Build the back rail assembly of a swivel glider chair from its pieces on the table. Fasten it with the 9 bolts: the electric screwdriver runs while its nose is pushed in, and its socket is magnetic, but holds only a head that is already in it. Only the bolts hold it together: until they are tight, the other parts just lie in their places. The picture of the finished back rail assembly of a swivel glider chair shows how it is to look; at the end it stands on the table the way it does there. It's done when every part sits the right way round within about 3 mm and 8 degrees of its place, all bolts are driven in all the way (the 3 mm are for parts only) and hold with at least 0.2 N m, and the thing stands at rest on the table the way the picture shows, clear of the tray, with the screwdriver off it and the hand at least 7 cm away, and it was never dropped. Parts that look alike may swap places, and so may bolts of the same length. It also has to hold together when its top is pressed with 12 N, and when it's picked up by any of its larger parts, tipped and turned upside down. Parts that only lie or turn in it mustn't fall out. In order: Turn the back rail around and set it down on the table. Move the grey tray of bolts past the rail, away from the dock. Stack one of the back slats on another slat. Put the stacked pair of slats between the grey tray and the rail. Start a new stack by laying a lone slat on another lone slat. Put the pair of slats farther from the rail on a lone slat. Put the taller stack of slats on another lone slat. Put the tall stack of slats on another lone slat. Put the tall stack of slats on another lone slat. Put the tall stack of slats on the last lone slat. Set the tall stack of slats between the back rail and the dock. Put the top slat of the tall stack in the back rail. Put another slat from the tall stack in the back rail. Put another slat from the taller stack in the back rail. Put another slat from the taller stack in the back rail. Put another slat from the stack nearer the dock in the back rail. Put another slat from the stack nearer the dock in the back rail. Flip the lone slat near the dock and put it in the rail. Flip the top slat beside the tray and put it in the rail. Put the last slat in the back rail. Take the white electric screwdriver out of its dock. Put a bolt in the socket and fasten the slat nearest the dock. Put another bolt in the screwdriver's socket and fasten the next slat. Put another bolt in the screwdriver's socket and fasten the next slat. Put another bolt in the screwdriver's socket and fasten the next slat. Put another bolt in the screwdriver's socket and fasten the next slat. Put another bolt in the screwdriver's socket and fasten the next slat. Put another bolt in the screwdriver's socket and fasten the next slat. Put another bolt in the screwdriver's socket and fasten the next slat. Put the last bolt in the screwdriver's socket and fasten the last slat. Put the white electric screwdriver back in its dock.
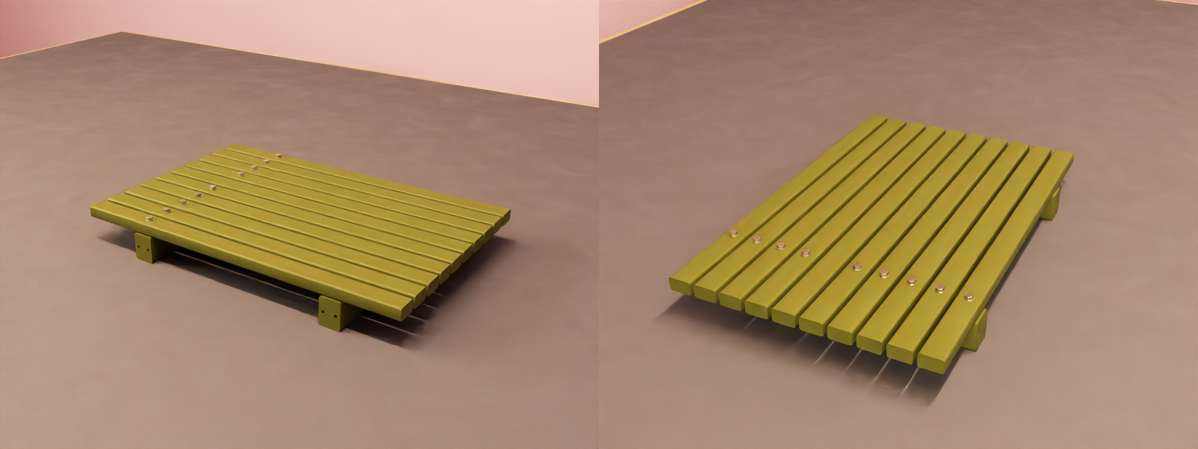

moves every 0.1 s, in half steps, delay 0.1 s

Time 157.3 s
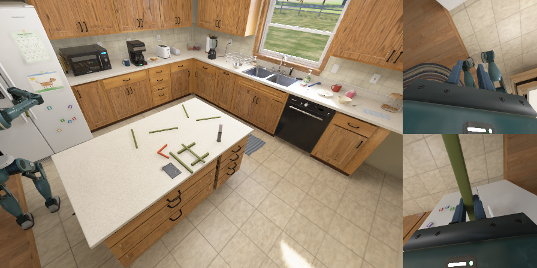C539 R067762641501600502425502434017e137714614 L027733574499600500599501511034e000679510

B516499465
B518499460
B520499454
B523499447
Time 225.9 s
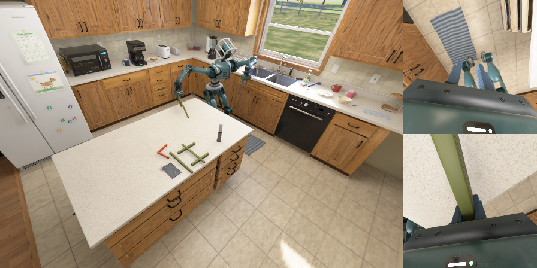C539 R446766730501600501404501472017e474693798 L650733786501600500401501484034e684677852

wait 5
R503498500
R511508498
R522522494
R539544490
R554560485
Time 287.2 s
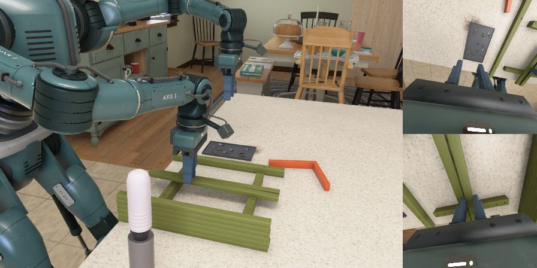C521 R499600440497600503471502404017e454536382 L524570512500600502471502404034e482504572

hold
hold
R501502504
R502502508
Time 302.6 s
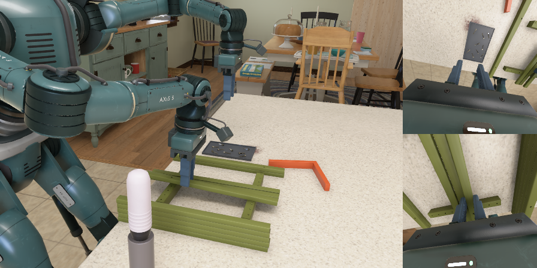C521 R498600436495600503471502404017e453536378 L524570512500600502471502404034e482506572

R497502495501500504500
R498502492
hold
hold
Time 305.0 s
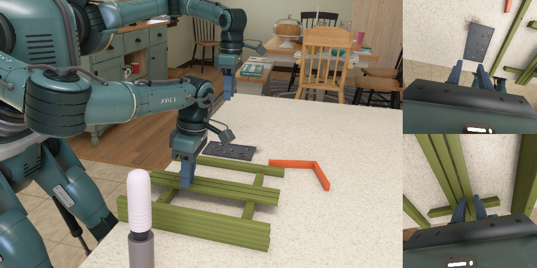C521 R498600435493600504471502404021e453536378 L524570512500600502471501404034e482506572

R500496500
R500492500500500500525
R505478497499500494500
R515464491495500487533
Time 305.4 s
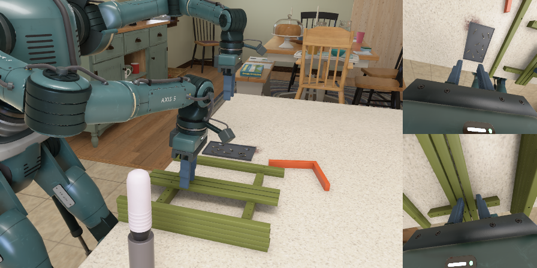C521 R498599435493600504471502404033e453536378 L524570512500600502471501404034e482506572

R526450485491500475500
R537438480489500465500
R535442481491500467500
R526458487493500475500e495470487
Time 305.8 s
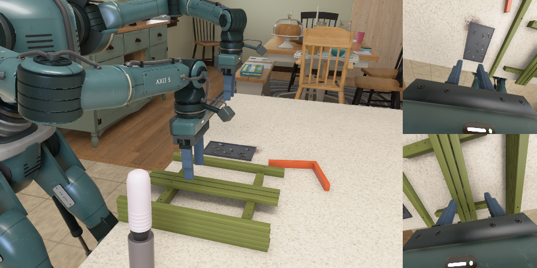C521 R503589432511599499471502404066e452530374 L524570512500600502471501404034e482506572

R513480493495500485500
R504492499
R502498500
hold
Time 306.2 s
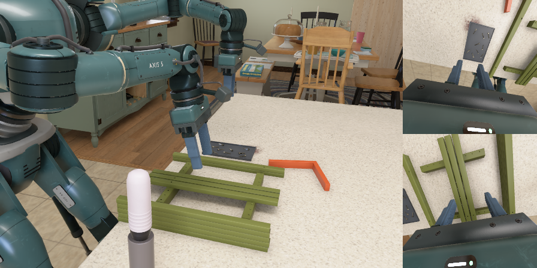C521 R507583430523597495471502404066e451526373 L524570512500600502471501404034e482506572

hold
hold
hold
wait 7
R498500500500500500489
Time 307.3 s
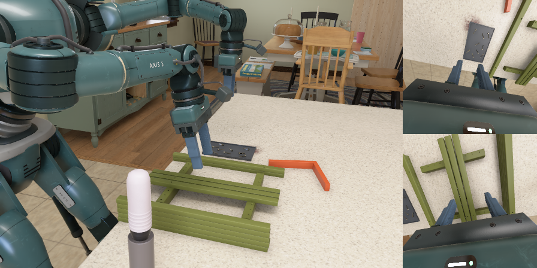C521 R507583430523597495471502404066e452526373 L524570512500600502471501404034e482506572

R492492491501500504500
R481482477502500508484
R468470460505500513500
R454458442505500517489
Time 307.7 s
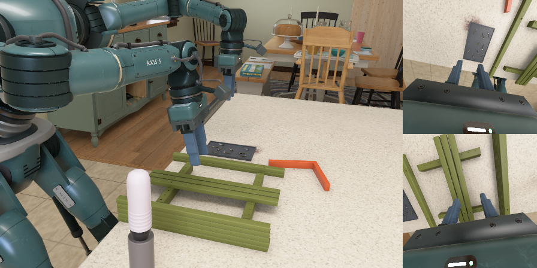C521 R504580427519598496471502404044e450525371 L524570512500600502471501404034e482506572

R446452433506500521500
R444450434507500523500
R457460447506500519500
R472474463502502512500
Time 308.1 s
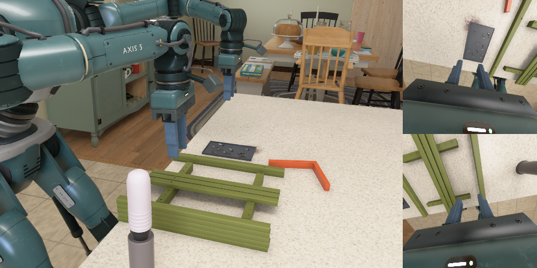C521 R493570413505600501471502404036e441521360 L524570512500600502471501404034e482506572

R486488480502502508500
R495496495501500504500
hold
R500500500
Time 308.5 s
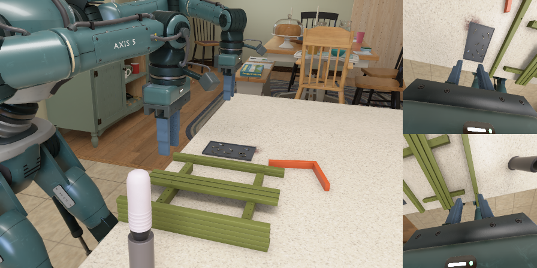C521 R490567409500600503470502405036e437520356 L524570512500600502471501404034e482506572

hold
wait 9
R500504500500500500497e500494500
R498518498
R497534495
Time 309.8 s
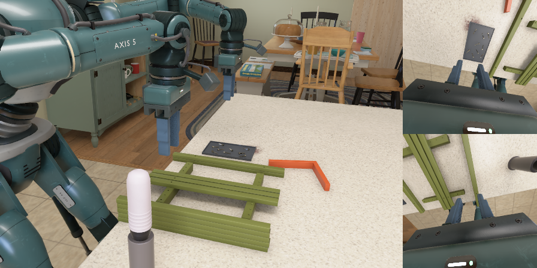C521 R490568409500600502470502405033e437519356 L524570512500600502471501404034e482506572

R494562491
R489584488
R489590486
R493582487500500500503
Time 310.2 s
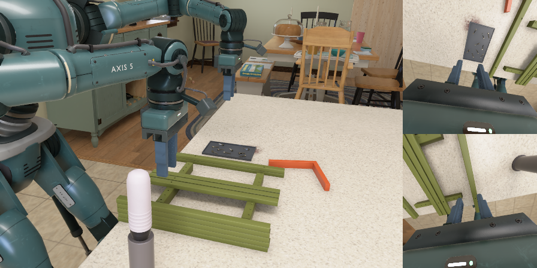C521 R489581407500600502470502405033e435525355 L524570512500600502471501404034e482506572

R496564493
R498542498500500500497e500512500
R500524500
R502510500
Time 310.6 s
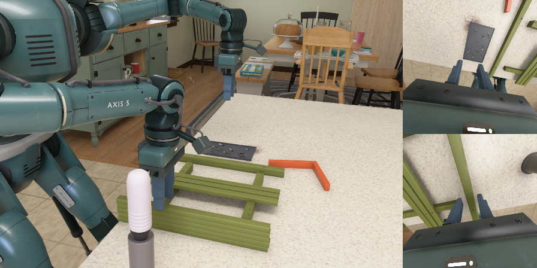C521 R488595406499600502470502405030e434532355 L524570512500600502471502404034e482506572

R500504500
R500504500
hold
hold
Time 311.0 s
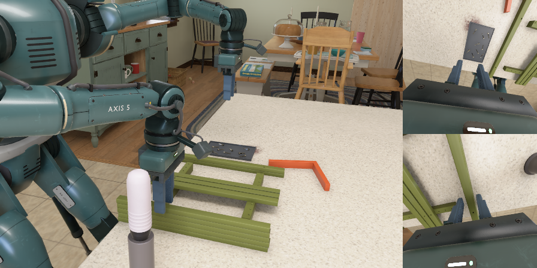C521 R488597406499600502470502405030e434532355 L524570512500600502471501404034e481507572

R500500502500500500470
hold
R500500500
hold
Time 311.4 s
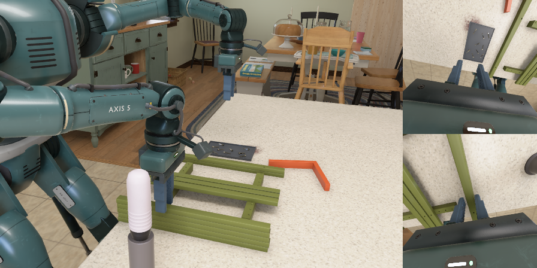C521 R488597406499600502470502404023e434532355 L524570512500600502471501404034e481507572

hold
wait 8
R500498500
R500492500
R502482502
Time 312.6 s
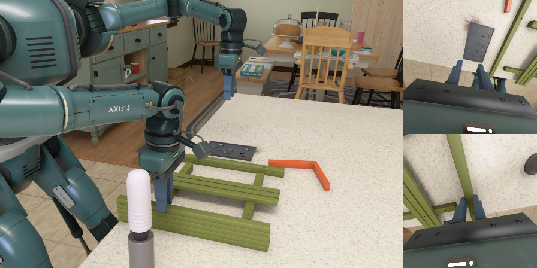C521 R488597406499600502470502405017e434532355 L524570512500600502471501404034e482507572

R506466509
R513454522
R524450538
R536452548
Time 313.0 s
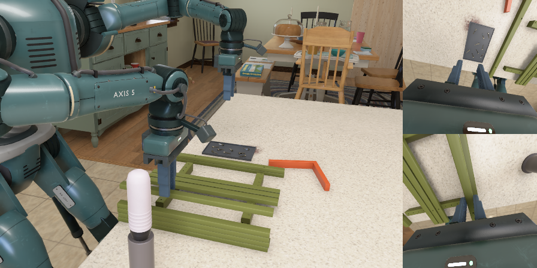C521 R490589409499600502470502405017e436530356 L524570512500600502471502404034e482507572

R542456557500498498500
R539464551
R528472537
R516484521
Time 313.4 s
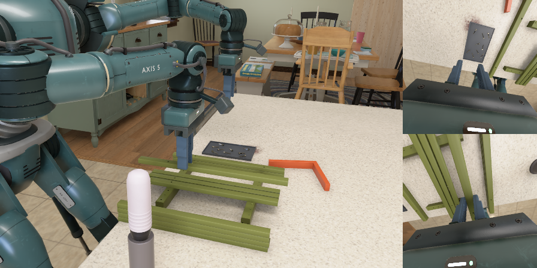C521 R498580420500600502471502404017e446526365 L524570512500600502471502404034e482507572

R508494509
R502498502
hold
hold
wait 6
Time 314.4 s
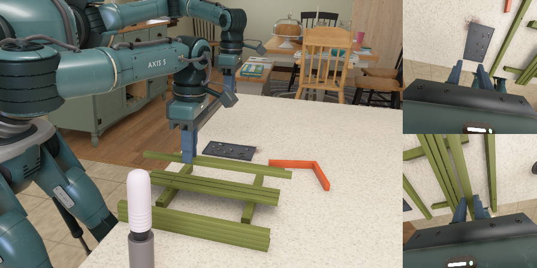C521 R500579422500600502471502404017e448525368 L524570512500600502471501404034e482507572

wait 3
R499506504
R496520513500500502500e505504507
R490540522501500504500
R486564533501500504500
R485576536503500504500
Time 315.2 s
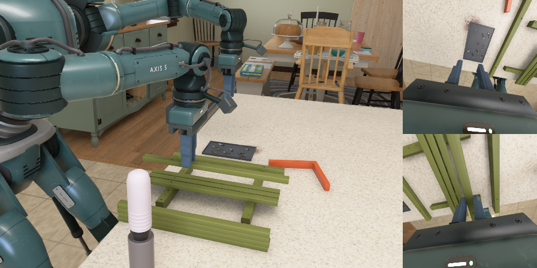C521 R499583425498600502471502404017e449527369 L524570512500600502471501404034e482507572

R491568524
R494550511
R497532505500500500500
R500516502
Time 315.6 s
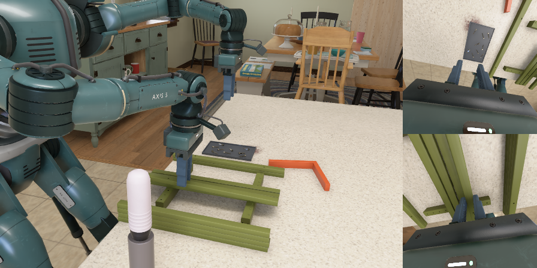C521 R496598430497600503471502404017e450535372 L524570512500600502471502404034e482507572

R500508500
hold
R498502498500500502500
R497502496501500504500
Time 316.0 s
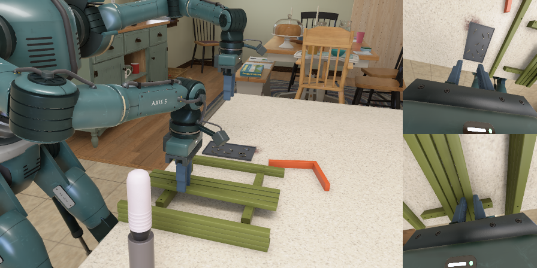C521 R496600430497600503471502404017e450536373 L524570512500600502471502404034e482507572

R497502495
hold
R499500496
R500500500501502504500
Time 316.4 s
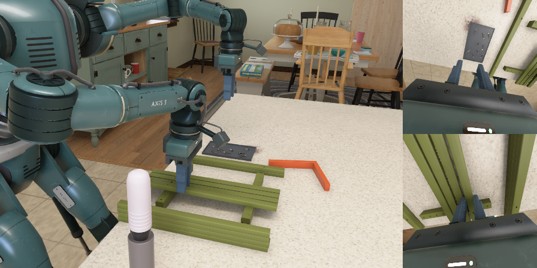C521 R496600430497600504471502404017e450537372 L524570512500600502471501404034e482507572

R501500504e505494507
R502502508
R501500506500500502500
R500502500
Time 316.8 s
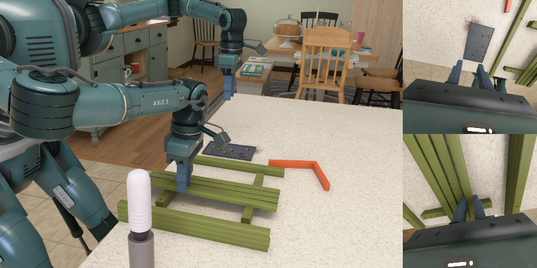C521 R496600430495600504471502404017e450536373 L524570512500600502471501404034e482506572

R499500496
R501500494
hold
R502500498
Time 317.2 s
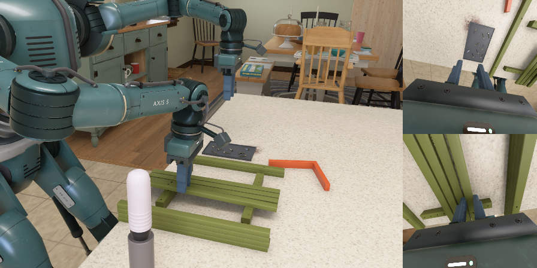C521 R496600430495600504471502404017e450536373 L524570512500600502471501404034e482506572

R502500502
R505500503
R503500504500500502500
hold
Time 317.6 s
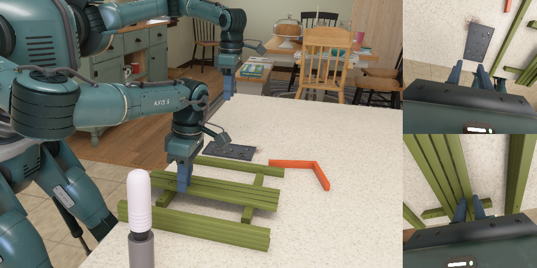C521 R497600430494600504471502404017e450536373 L524570512500600502471502404034e482506572

R500502500
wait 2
R500500500500500500515
R500500500500500502504
hold
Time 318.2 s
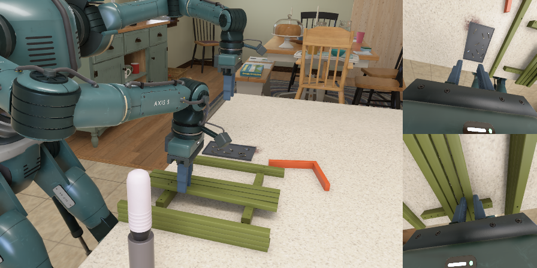C521 R497601430495600504471502404019e450536373 L524570512500600502471501404034e482506572

hold
hold
hold
R500498500500500500503
R500494500
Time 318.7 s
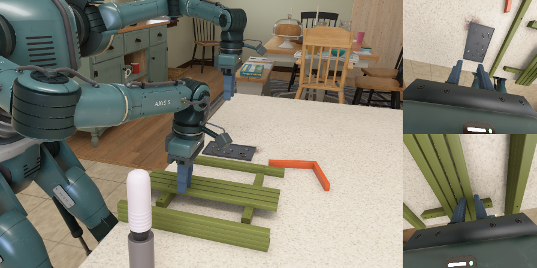C521 R497601430494600504471502404021e451536374 L524570512500600502471501404034e482506572

R504484497499500496527
R511468494496500489500
R522452487494500479534
R535440481492500469500
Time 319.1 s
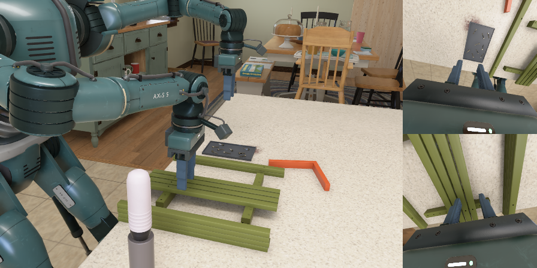C521 R498595429500600502471502404046e450534373 L524570512500600502471501404034e482506572

R537440478489500465500
R529454484491500473500
R518472490495500483500
R507488495
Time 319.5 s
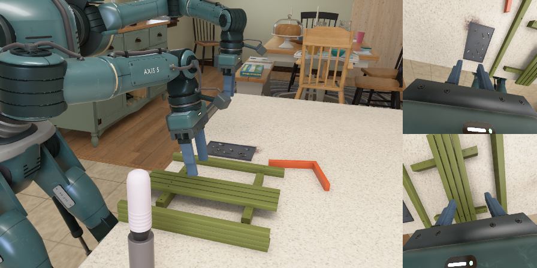C521 R505584425521598496471502404066e449527369 L524570512500600502471501404034e482506572

hold
hold
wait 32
R500500500500500500488
R495494495500500502500e497490495
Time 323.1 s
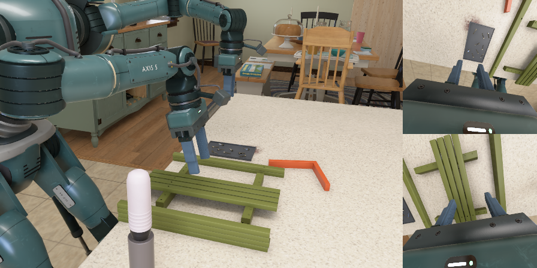C521 R505583425523597495471502404066e448526368 L524570512500600502471501404034e482506572

R485488485501500506476
R470474471505500513500
R457462460506500519470
R450458453506500521500
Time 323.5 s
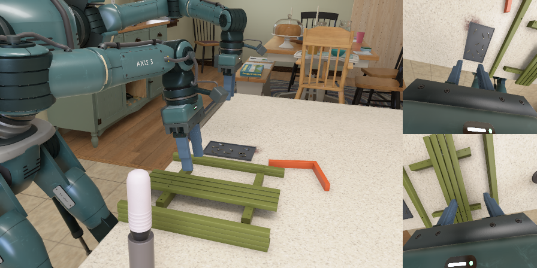C521 R501579420516599498471502404057e446524365 L524570512500600502471501404034e481507572

R451458450507500523500
R464466460506500519500
R475478474502502512500
R487490486501502506500
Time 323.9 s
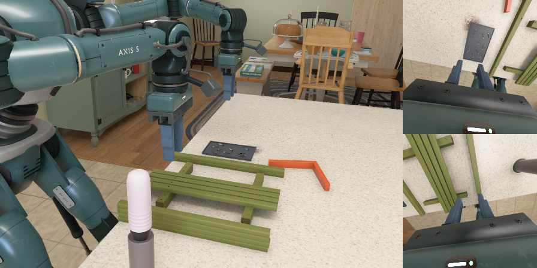C521 R492571411502600502471502404036e439521358 L524570512500600502471501404034e481507572

hold
R500500500
hold
hold
hold
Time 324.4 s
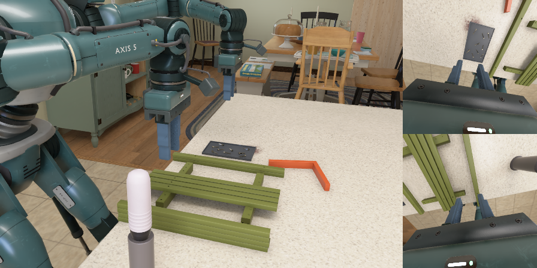C521 R490570410500600502470502405036e438521357 L524570512500600502471501404034e481507572

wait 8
R498506498500500500497
R497522495
R494542489500500500494e493512493
R491570485
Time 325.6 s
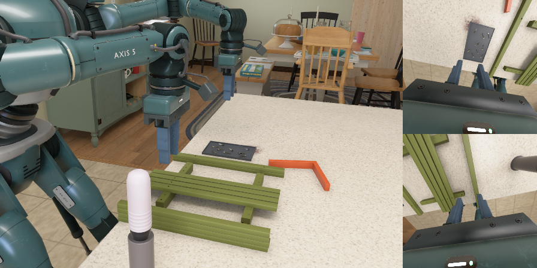C521 R490573409500600502470502405030e437522356 L524570512500600502471501404034e481507572

R491588484
R493590485
R494578491
R497560495
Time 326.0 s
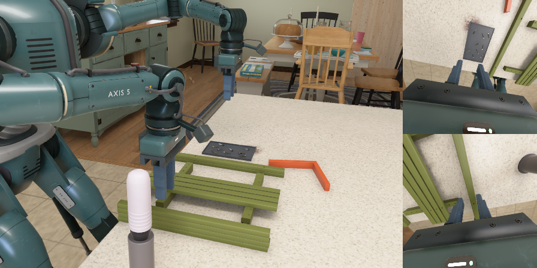C521 R488590406500600502470502405030e434529354 L524570512500600502471501404034e481507572

R500538498
R500522500
R500510500
R500504500
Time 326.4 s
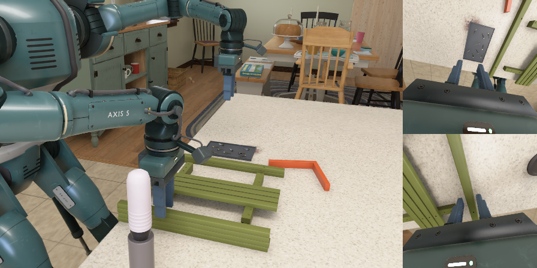C521 R488599406500600502470502405030e434534355 L524570512500600502471501404034e481507572

R500504500
Re503492504
hold
hold
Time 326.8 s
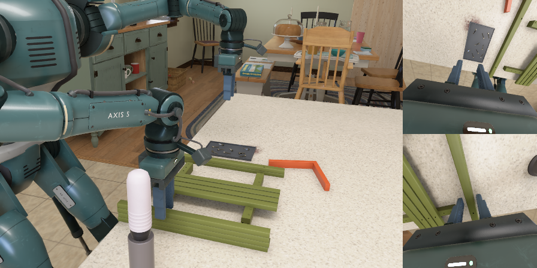C521 R488600405500600502470502405030e434534355 L524570512500600502471501404034e482506572

R498502500500500502500
R500498500500500502470
hold
hold
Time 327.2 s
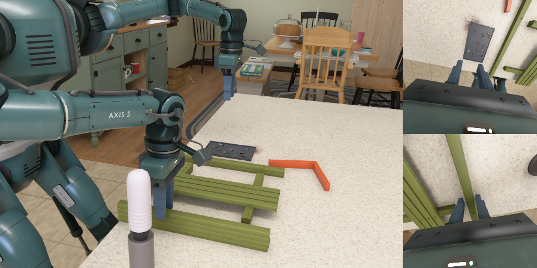C521 R488600405499600502470502405027e434533355 L524570512500600502471502404034e482506572

hold
hold
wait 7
R500492500
R500480502
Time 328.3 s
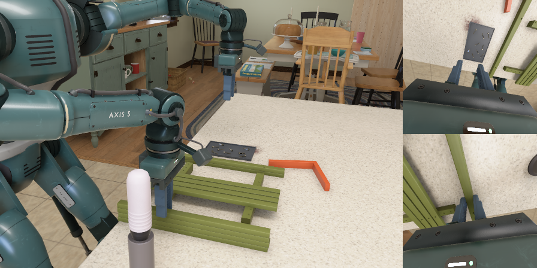C521 R488600406499600502470502405017e434533355 L524570512500600502471501404034e482506572

R506458509
R516436521
R532426537
R544432546500498498500
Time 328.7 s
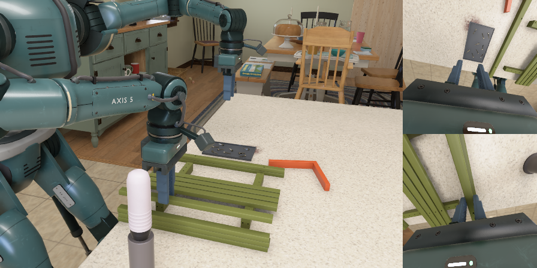C521 R490591408500600502470502405017e436530356 L524570512500600502471502404034e482506572

R541446543
R528462529
R513480514500500500500
R505494505
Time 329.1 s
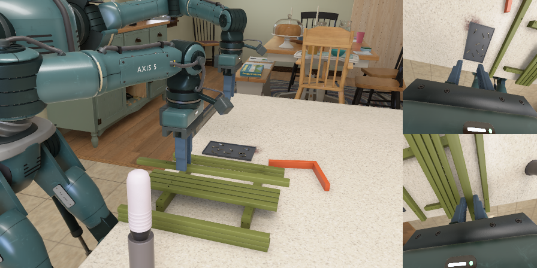C521 R498579416500600502471502404017e444525363 L524570512500600502471502404034e482506572

hold
R500500500
hold
hold
hold
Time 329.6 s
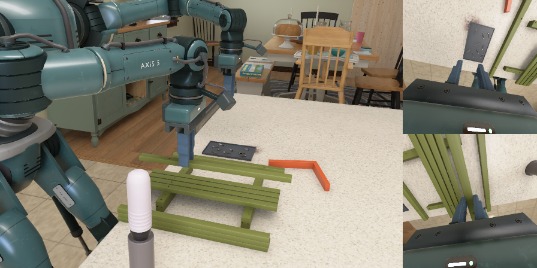C521 R498578417500600502471502404017e445525364 L524570512500600502471501404034e482506572

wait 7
R499506504
R494522511500500502500
R491544524501500504500
R487564539501500506500e516528521
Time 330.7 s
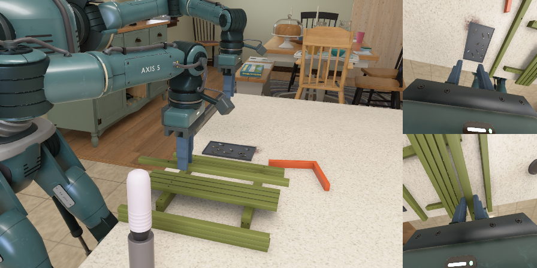C521 R497581418499600502471502404017e445526365 L524570512500600502471501404034e482506572

R485574540503500505500
R489564527503500504500
R494548513
R497532507
